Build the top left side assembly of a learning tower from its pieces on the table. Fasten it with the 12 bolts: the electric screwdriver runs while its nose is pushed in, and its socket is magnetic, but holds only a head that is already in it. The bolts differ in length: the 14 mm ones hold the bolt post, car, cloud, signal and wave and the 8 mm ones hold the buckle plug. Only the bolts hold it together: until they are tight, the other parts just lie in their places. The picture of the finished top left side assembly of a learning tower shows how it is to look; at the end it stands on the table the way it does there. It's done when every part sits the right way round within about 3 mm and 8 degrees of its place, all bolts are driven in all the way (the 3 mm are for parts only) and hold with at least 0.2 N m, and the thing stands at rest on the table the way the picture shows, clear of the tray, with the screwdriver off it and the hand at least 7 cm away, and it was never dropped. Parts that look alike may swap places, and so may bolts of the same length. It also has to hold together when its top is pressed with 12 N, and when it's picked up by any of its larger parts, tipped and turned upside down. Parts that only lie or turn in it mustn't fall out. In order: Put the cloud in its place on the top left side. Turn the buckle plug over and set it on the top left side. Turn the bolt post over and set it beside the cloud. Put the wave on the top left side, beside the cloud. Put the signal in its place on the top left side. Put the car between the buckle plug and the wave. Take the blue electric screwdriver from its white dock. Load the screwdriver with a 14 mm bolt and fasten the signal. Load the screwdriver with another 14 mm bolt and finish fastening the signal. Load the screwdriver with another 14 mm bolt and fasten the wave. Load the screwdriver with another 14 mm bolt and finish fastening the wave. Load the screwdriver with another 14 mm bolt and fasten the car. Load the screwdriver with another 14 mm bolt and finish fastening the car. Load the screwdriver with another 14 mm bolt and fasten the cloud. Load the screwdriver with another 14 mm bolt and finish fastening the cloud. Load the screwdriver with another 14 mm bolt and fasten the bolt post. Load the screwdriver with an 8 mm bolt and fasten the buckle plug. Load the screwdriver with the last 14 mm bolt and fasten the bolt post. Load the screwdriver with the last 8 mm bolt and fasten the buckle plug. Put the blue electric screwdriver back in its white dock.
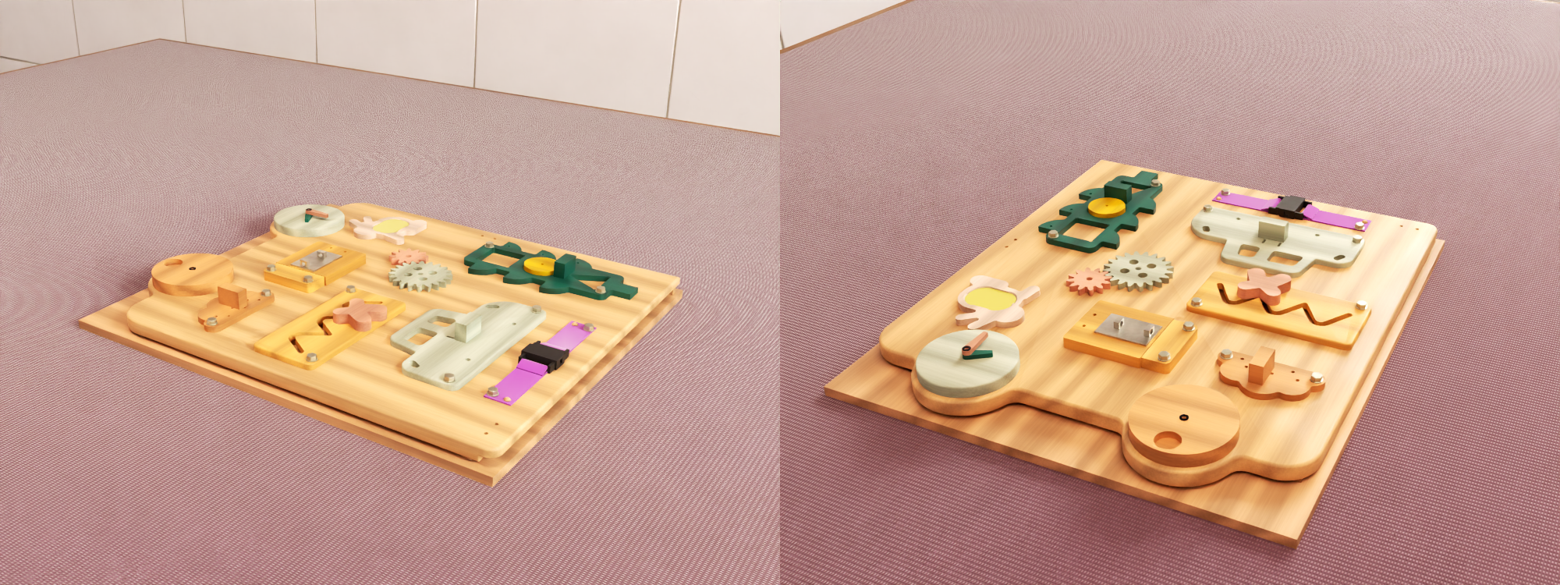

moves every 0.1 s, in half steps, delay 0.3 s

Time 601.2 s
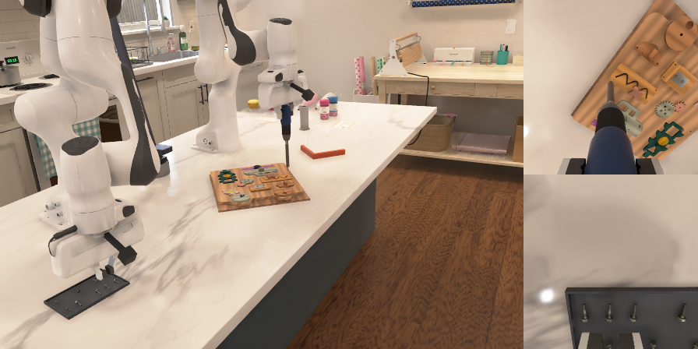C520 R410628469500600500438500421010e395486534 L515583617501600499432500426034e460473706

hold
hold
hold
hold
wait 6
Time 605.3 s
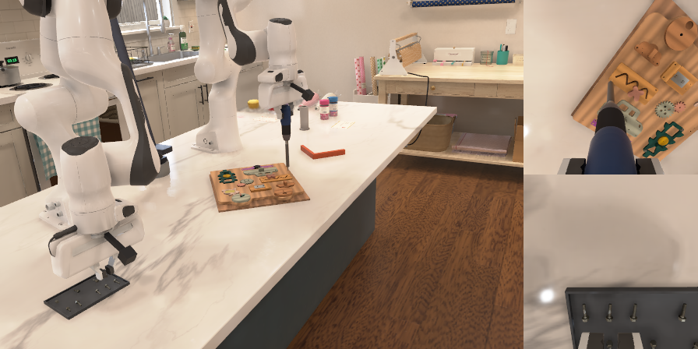C520 R410628469500600500438500421010e395486534 L515583617501600499432500426034e460473706

hold
hold
hold
hold
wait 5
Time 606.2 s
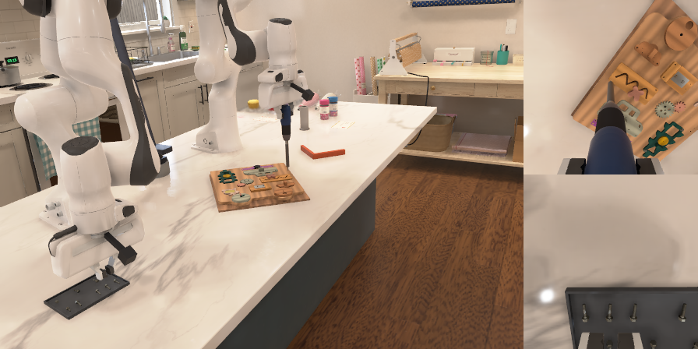C520 R410628469500600500438500421010e395486534 L515583617501600499432500426034e460473706

hold
hold
hold
hold
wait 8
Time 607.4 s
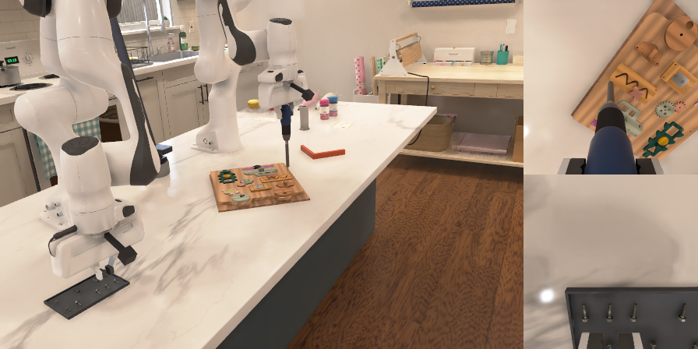C520 R410628469500600500438500421010e395486534 L515583617501600499432500426034e460473706

hold
hold
hold
hold
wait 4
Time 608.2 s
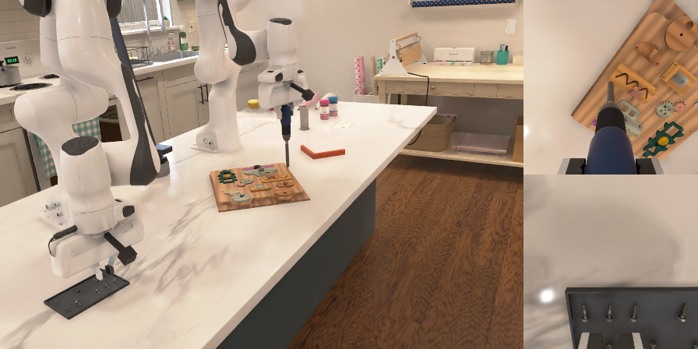C520 R410628469500600500438500421010e395486534 L515583617501600499432500426034e460473706

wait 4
R500502500 L500500500
R500510500500502500500 L500504500
R500518500500504500500 L497508500
R501528499500506500500 L497510500
R501530499500508500500 L497508500
R500526500 L499506501
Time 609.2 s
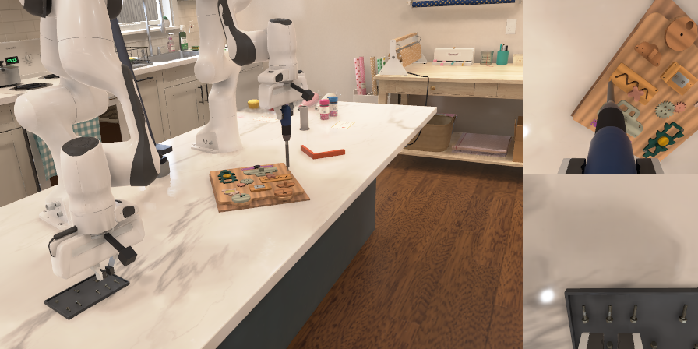C520 R410628468500600500438500422010e396486533 L515584617501600499432500426034e460473705

R500518500 L500504500
R500512500 L500506500
R500506500 L500504500
L500502500
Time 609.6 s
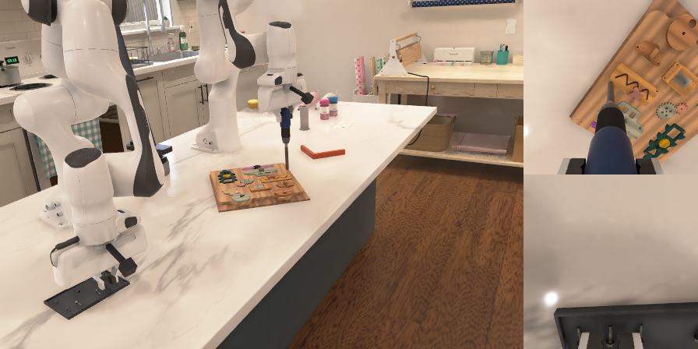C520 R410634468500600500434500425010e399490529 L514586617501600499432500426034e461474705

R501502501
R500502500 L500500500
hold
hold
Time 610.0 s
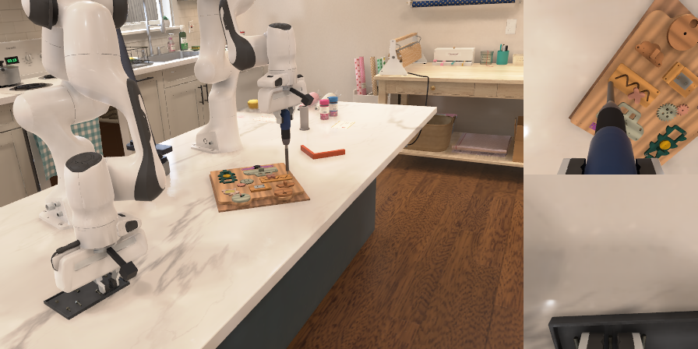C520 R410636468500600500434500425010e399491528 L514587617501600499432500426034e462474705

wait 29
R500500500500502500490
L500500500
L500502500
L500506500
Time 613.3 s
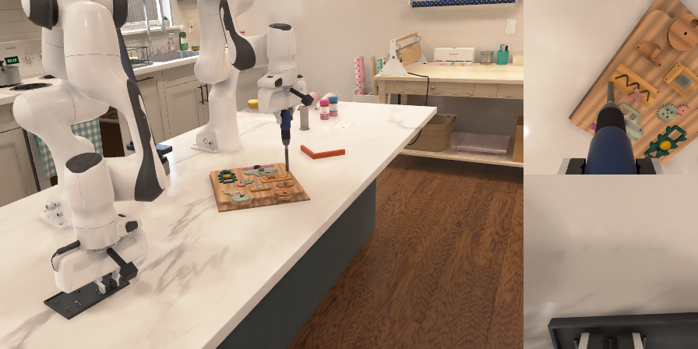C520 R410636468500600500434500425010e399491528 L514587617501600499432500426034e462474704

L500508500
L500510500
L500508500
R500498500 L500510500
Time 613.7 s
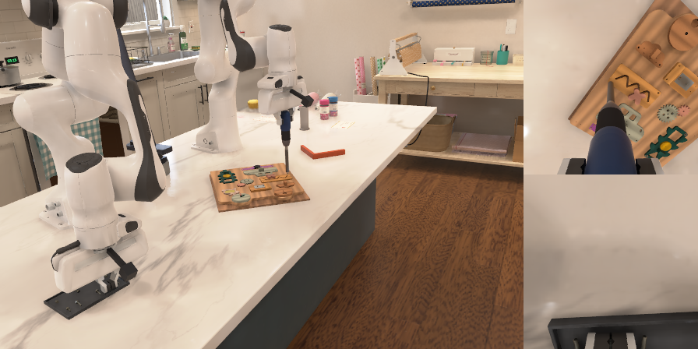C520 R410636468500600500434500425002e399491528 L514588617501600499432500426034e463474704

R500496500 L499510501
R500488500
R501480501
R500472500
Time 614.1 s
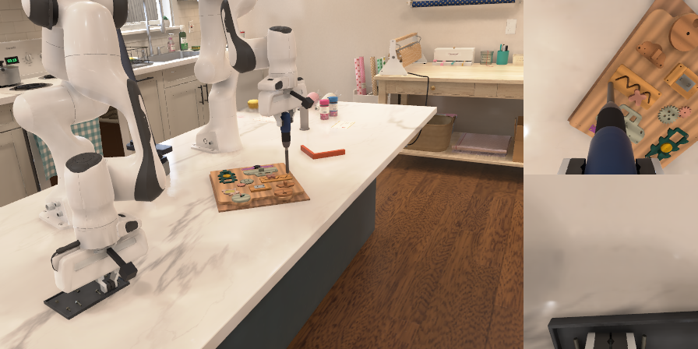C520 R410636468500600500434500425002e399491528 L514589617501600500432500426034e464474704

R500470500 L500508500
R500472500
R500478500
R499486499 L499508501
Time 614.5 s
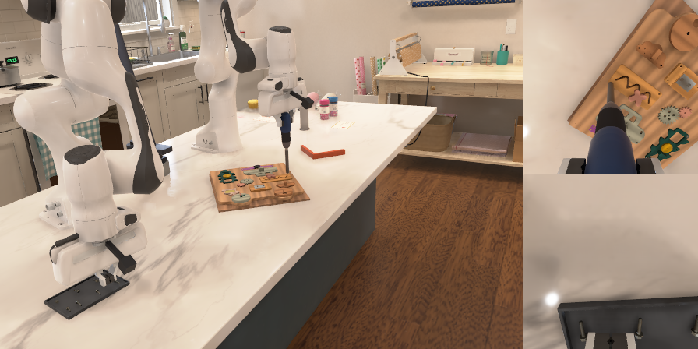C520 R410631469500600500434500425002e398488531 L514589617501600500432500426034e464474704

hold
hold
hold
L500508503
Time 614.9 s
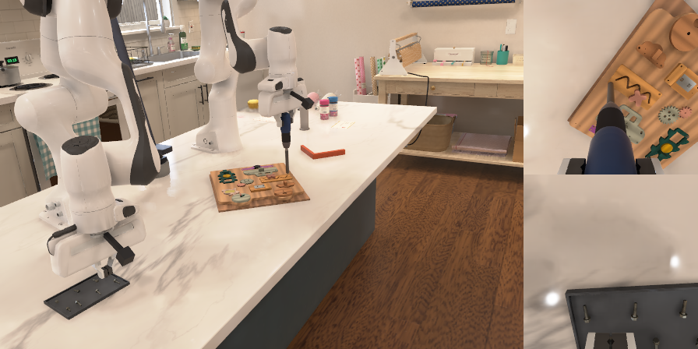C520 R410627468500600500434500425002e395485534 L514589617501600500432500426034e464474703

hold
L499508501
L499508501500500500500
hold
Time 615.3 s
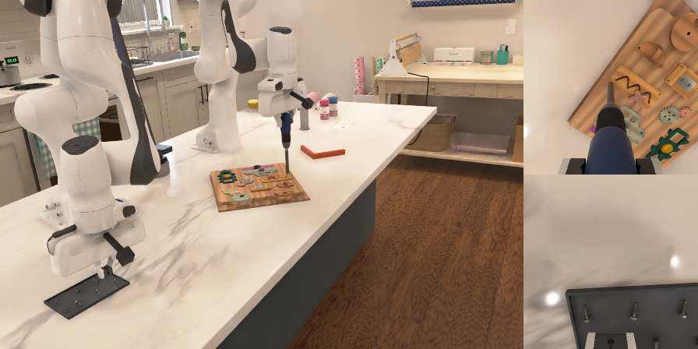C520 R410627468500600500434500425002e395485534 L514589617501600499432500426034e464474703

L499508501
hold
hold
L499508501
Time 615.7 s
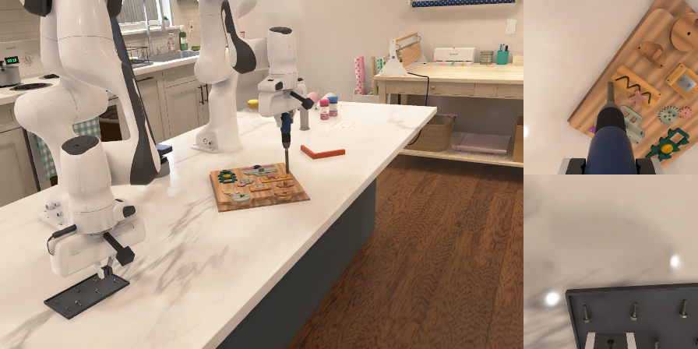C520 R410627468500600500434500425002e395485534 L514590617501600499432500426034e464474703

hold
L499510501
hold
hold
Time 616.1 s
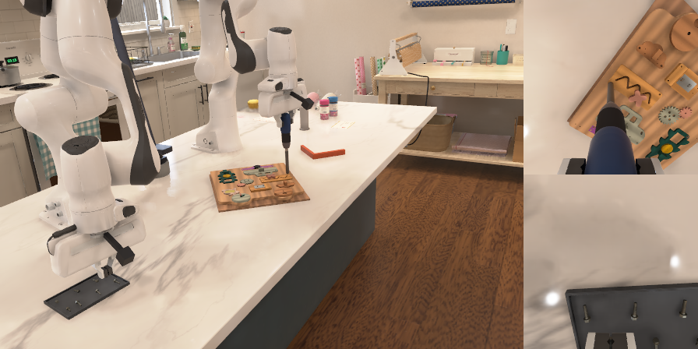C520 R410627468500600500434500425002e395485534 L514590617501600500432500426034e465474703

hold
hold
hold
hold
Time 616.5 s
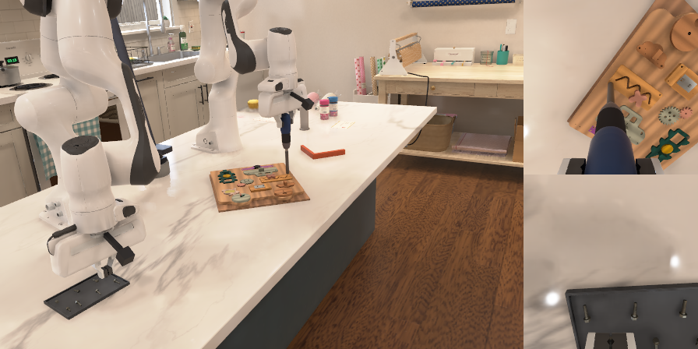C520 R410627468500600500434500425002e395485534 L514590617501600500432500426034e465474703

hold
hold
L500510500
hold
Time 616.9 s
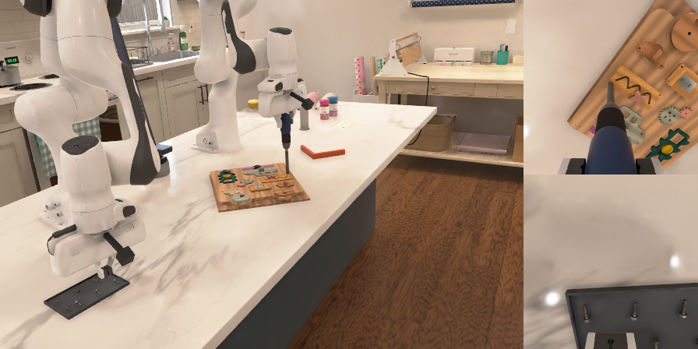C520 R410627468500600500434500425002e395485534 L514590617501600500432500426034e465474703

hold
hold
L499508501
hold
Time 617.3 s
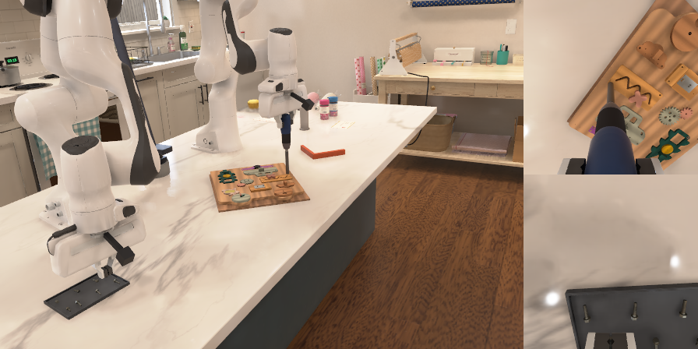C520 R410627468500600500434500425002e395485534 L514590617500600500432500426034e465474703

hold
L499508501
hold
hold
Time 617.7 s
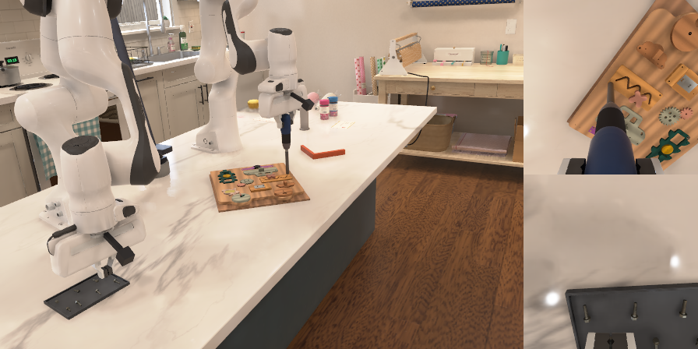C520 R410627468500600500434500425002e395485534 L514590617500600500432500426034e465474703

L499508501
hold
hold
L499508501
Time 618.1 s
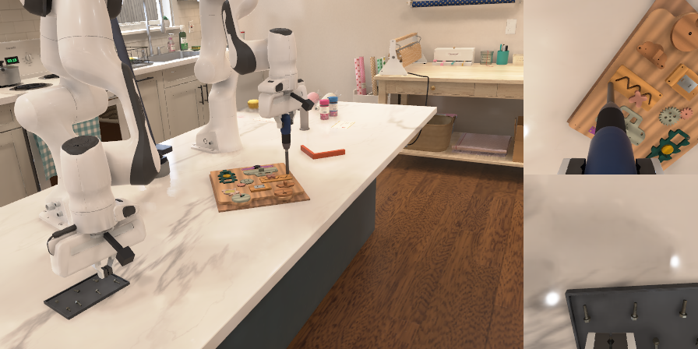C520 R410627468500600500434500425002e395485534 L514590617501600500432500426034e465474703

L499510501
hold
hold
hold
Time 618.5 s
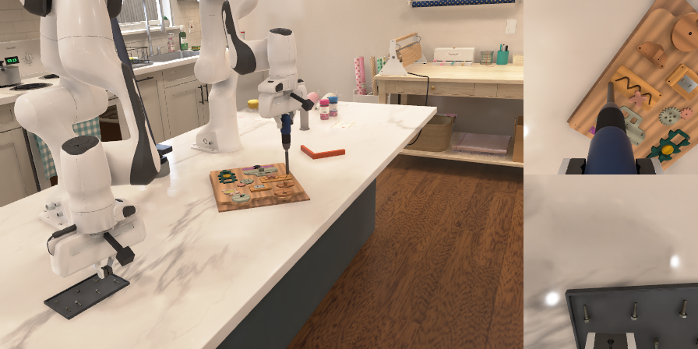C520 R410627468500600500434500425002e395485534 L514591617501600500432500426034e465474703

hold
hold
hold
hold
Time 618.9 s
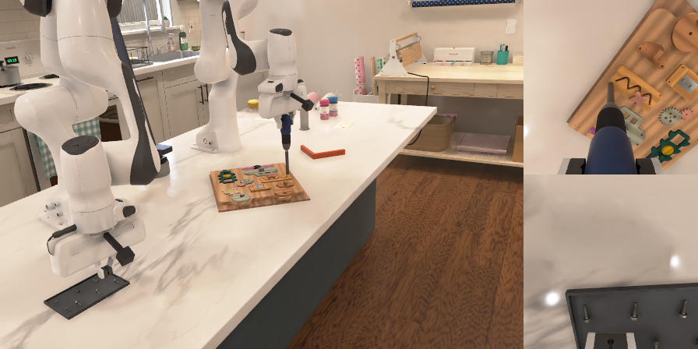C520 R410627468500600500434500425002e395485534 L514591617501600500433500426034e465474703

hold
L499506501
L499504501
L499498501
L499494501
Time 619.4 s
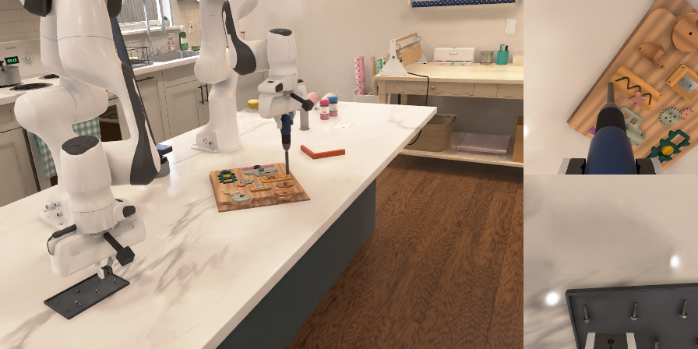C520 R410627468500600500434500425002e395485534 L514591617501600500432500426034e465474703

L499486501
L500472500
L500462500
L501458499
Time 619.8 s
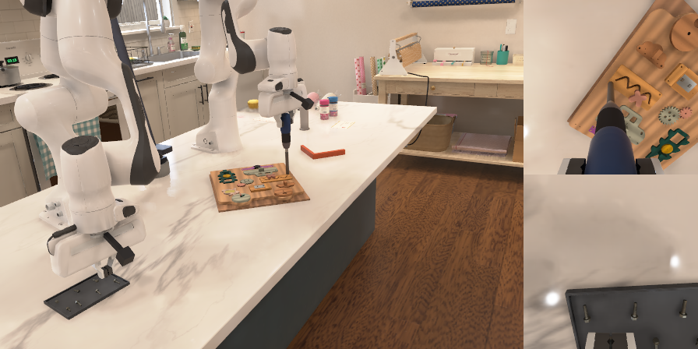C520 R410627468500600500434500425002e395485534 L514590617501600499432500426034e464474703

L500464500
L500472500
L500482500
hold
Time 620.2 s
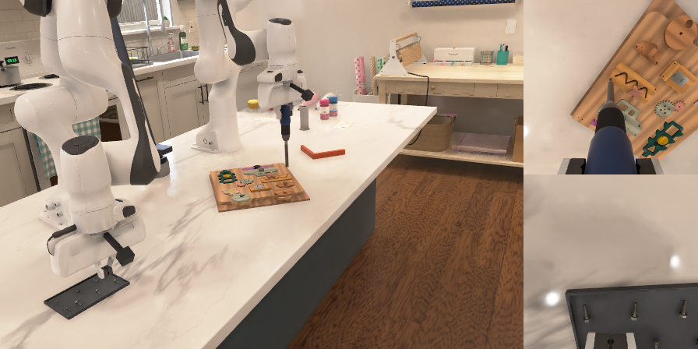C520 R410627468500600500434500425002e395485534 L514582617501600499432500426034e460473706

hold
hold
hold
hold
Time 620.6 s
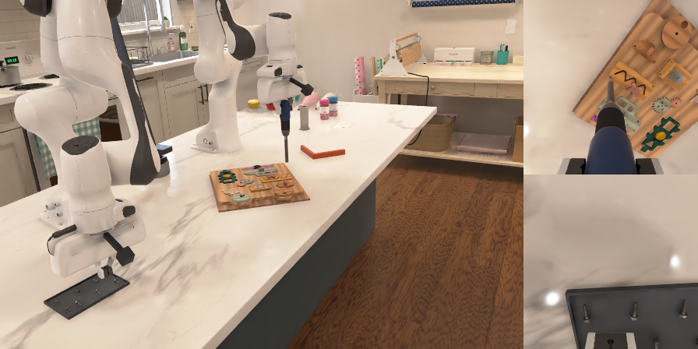C520 R410627468500600500434500425002e395485534 L514579617500600499432500426034e457473707

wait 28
L499498499
R506498506503504497500 L496496490
R513498515507508493500 L490494479
R523494528513518490500 L478490459500502500500
R533492541521526487500 L469486440
R545488552527532484500 L462484424500502500500
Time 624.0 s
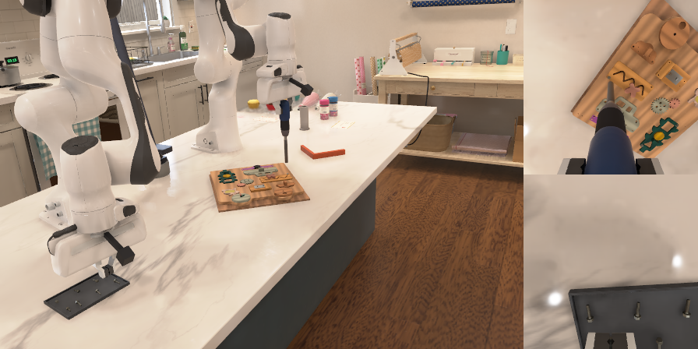C520 R411627469501600501432502427002e395485534 L514579616500600499433500426034e458473707

R549488559531536483500 L458482414500502500500
R552486561534540483500 L453480410499504501500
R552486561538540484500 L453480410499504501500
R553486563539536485500 L453480410499504501500
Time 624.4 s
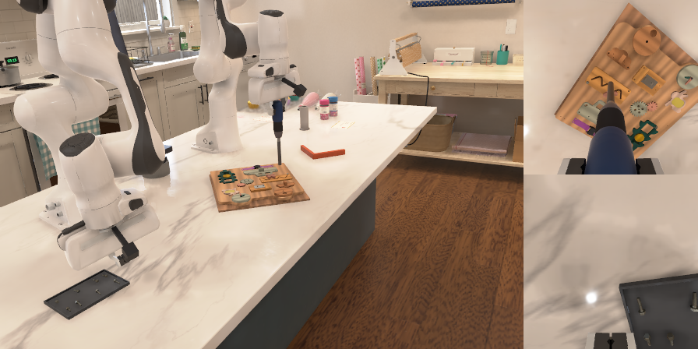C520 R419625479513598515420520444002e392483536 L507576603501600500432500427034e463474703

R553484563539534488500 L453480410
R553484563542534491500 L455480412497502500500e542530451
R552486561544534492500 L453480413
R552486561545532494500 L452478412499504501500
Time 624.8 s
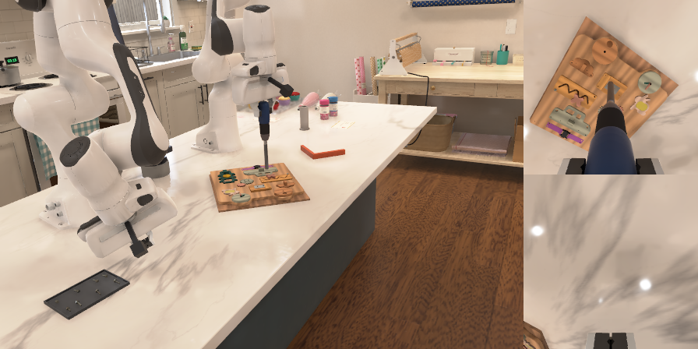C520 R430622492531589534411540477002e390482538 L496572583500600500430500429034e471478694

R552484561547530492500 L452478412
R552486561548528494500 L456482416500502500500
R552486561549526498500 L458486420499502499500
R553486560551524499500 L464490434
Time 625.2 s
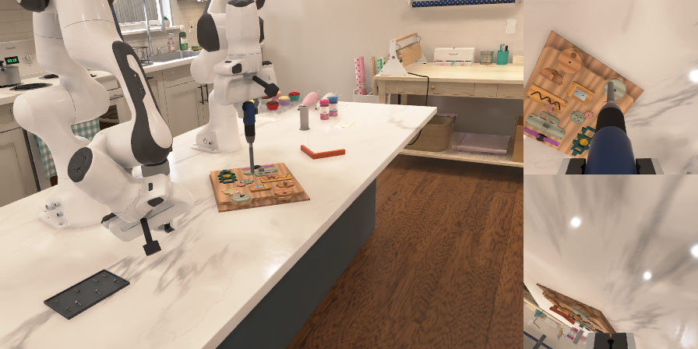C520 R441619505545574550412545513002e390482538 L486568564500600500429500430034e479485682

R552486561551522499500 L470492451497502500500
R550486560552518501500 L483494469
R550484560552516501500 L490498485
R549486559551514502500 L497498494
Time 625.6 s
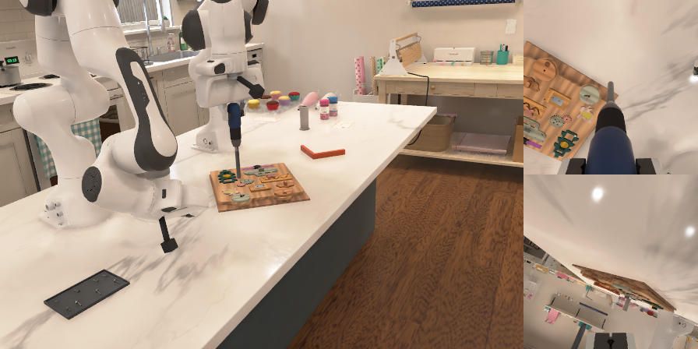C520 R453616518557553563418536545002e394484536 L478565549500600500428500431034e480496669

R546488559550512503500
R539490549541508501500
R532492536530506501500 L500498500
R522496524517504500500
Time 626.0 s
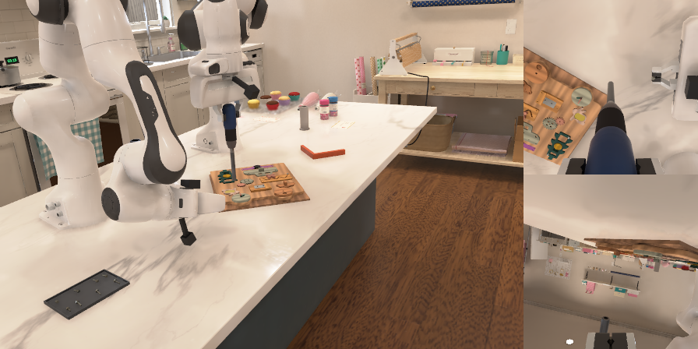C520 R463613531564529571424513563002e399488533 L476565546500600499428499431034e479498666

R513500515
R504502507503500500500
R501500501501500501500
hold
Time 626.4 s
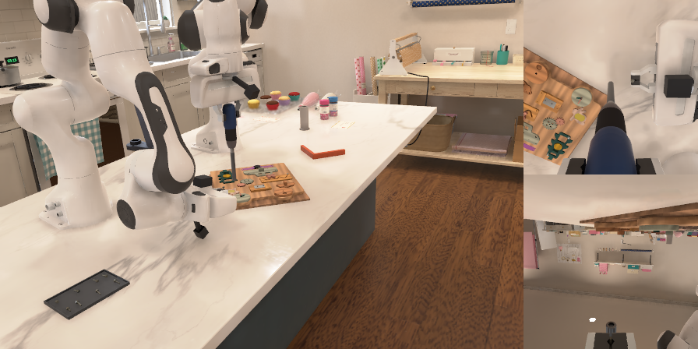C520 R469612538567515573426501568002e403492531 L476565546500600499428499431034e479498666

R500500500
hold
hold
hold
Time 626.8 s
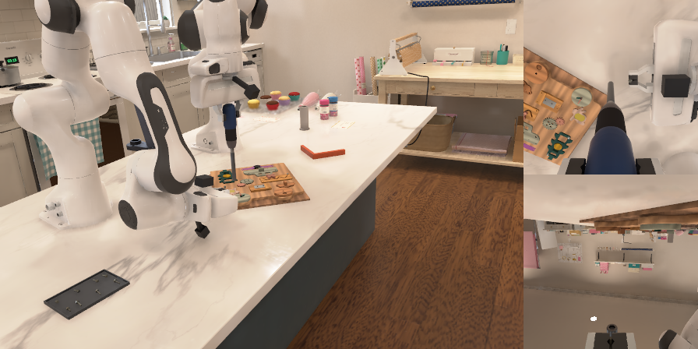C520 R470612539567515573427500568002e404492531 L476565546500600499428499431034e479498666

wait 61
R501500501
R507500507500502500500
R513500515500504500500
R520500525500506500500
R523498528500508500500
R522498524
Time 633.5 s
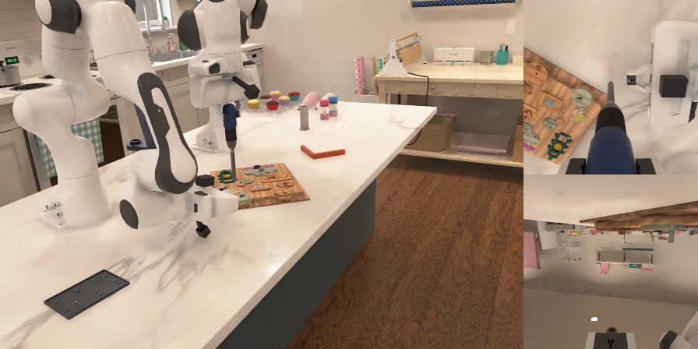C520 R471612540568515572427500568002e404492531 L476565546500600499428499431034e479498666

R514498514
R506496508500502500500
R503494506
R501494501
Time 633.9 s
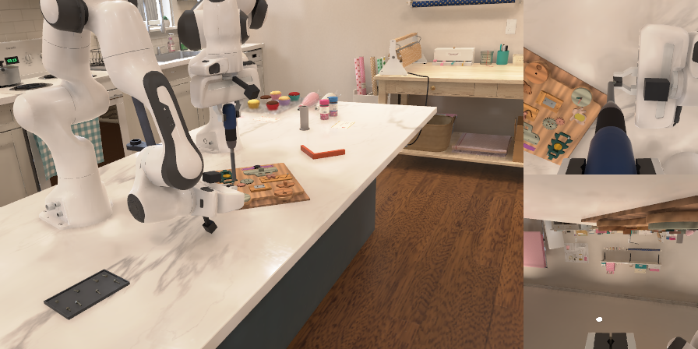C520 R475612545571515569430500571002e405491533 L476565546500600499428499431034e479498666

R501496501
R500498500
R500498500
R500496500
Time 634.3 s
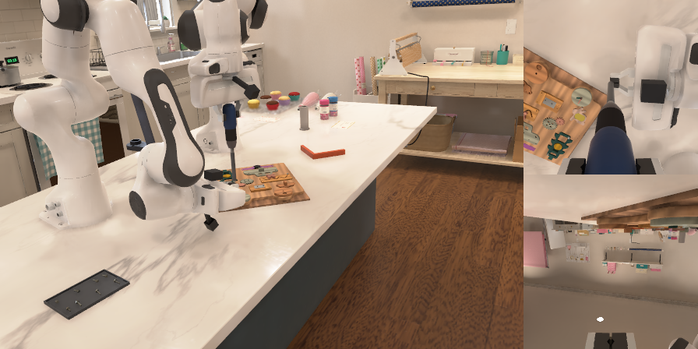C520 R476611546571515569431500572002e405491534 L476565546500600499428499431034e479498666

R500496500500496500500
R500498500500490500500
R500498500
R500498500500512500500
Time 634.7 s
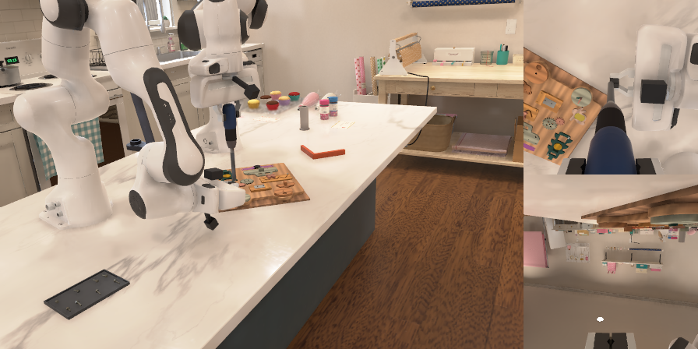C520 R476610546571515569430500572002e404490535 L476565546500600499428499431034e479498666

R500498500500520500500
R500498500500506500500
R500498500500492500500
hold
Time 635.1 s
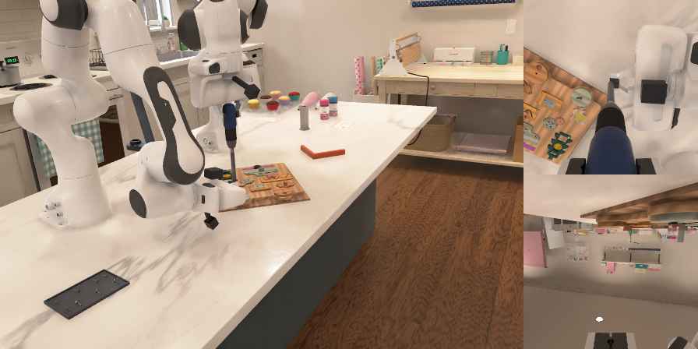C520 R476610546572515567432500573002e404490535 L476565546500600499428499431034e479498666

R500498500
hold
hold
hold
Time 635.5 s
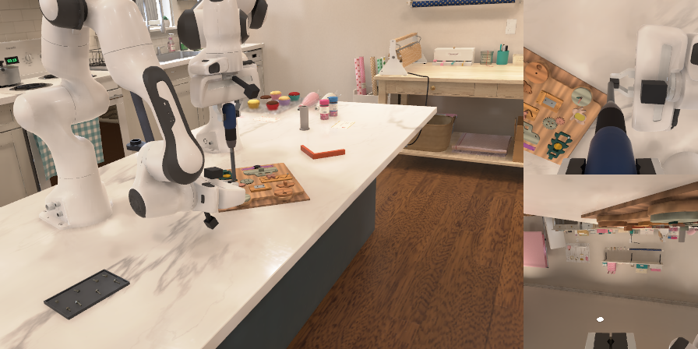C520 R476610546571515569431500572002e404490535 L476565546500600499428499431034e479498666

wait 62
R500500500500500500515
R500500500500500500511
hold
hold
hold
hold
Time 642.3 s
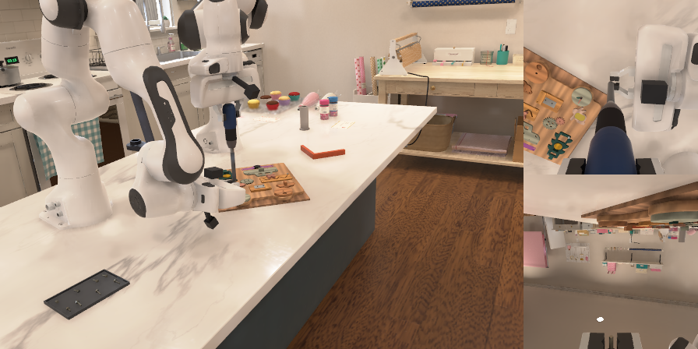C520 R476609546571515569431500572016e404490535 L476565546500600499428499431034e479498666

hold
R497502497
R493502493 L501498501
R483502483496498499500 L507498507
R474502475490498499497 L514498517
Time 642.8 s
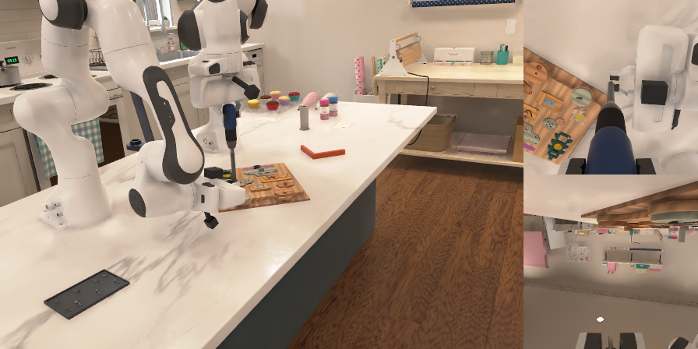C520 R476609546571515569431500572013e404490535 L476565546500600499428499431034e479498666

R463504464482496499507 L520502534
R453508457472494498500 L522508552
R445510450460490498500 L525512572500498500500
R441512449452488498500 L527516587503496500500
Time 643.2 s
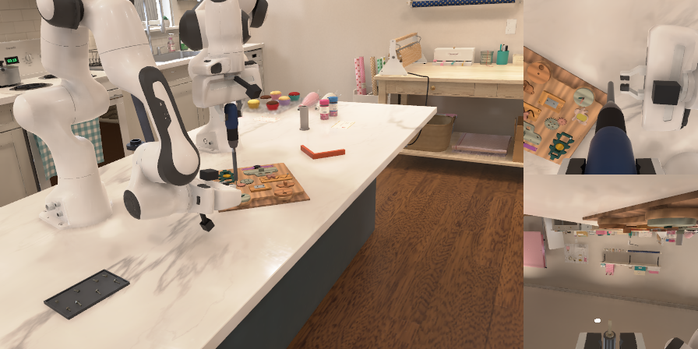C520 R473610543571517569430503571013e402489534 L478565548500600499428499431034e479497667

R440512447448484497500 L527516596503496500500
R438516449449482498500 L526518600503496500500
R441516446449480501500 L527518599
R440514447449478501500 L526518597500496500500
